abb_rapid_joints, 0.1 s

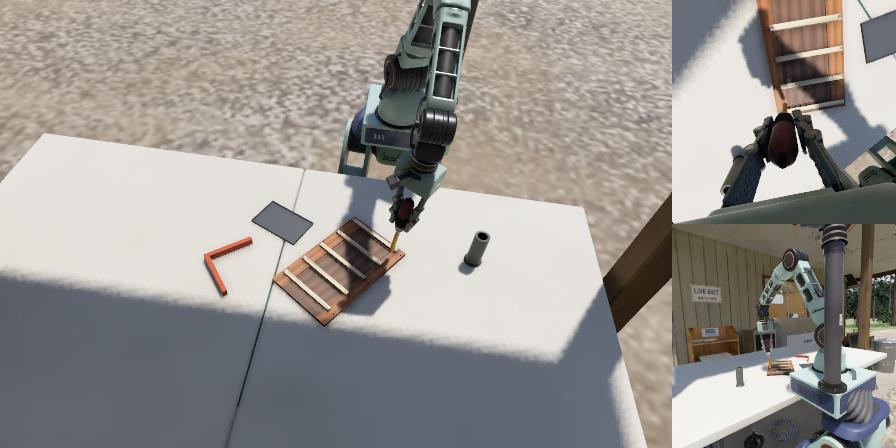R joints -25 20 -21 106 2 56 33, 480 34 169, -1 -9 -100, -49 -87 8, 30. Torso joints 280. Base. Camera 1290 -49 1035, -66 -6 -75, -15 99 5
MoveAbsJ [-24.7,20.3,-20.8,106.2,2.4,55.7,33.2], vmax, fine, tool0;
g_MoveTo 30.2;
Set_torso [280.2];
Set_base [0.0,0.0,0.0];

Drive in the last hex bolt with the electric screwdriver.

MoveAbsJ [-22.3,17.4,-20.2,110.7,5.5,52.1,29.3], vmax, fine, tool0;
g_MoveTo 1.4;
Set_base [0.0,-0.1,0.0];
